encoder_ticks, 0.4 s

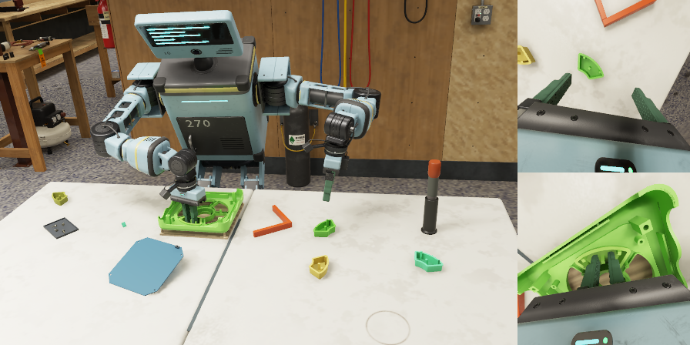R joints 109 11 -93 86 -100 84 97, 500 4 31, 0 0 -100, -37 -93 0, 16. L joints 97 76 -63 100 94 -93 -72, 468 450 136, 0 -15 -99, -100 8 -1, 110. Torso joints 370. Base. Camera 1893 494 868, -89 -16 -42, -15 99 -7
3286,2171,987,3024,908,3005,3153,16,3148,2914,1337,3182,3114,995,1227,110,370,0,0,2048

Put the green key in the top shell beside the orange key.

3283,2171,986,3021,907,3002,3152,16,3258,2857,1204,3147,3071,998,1041,110,372,0,0,2048
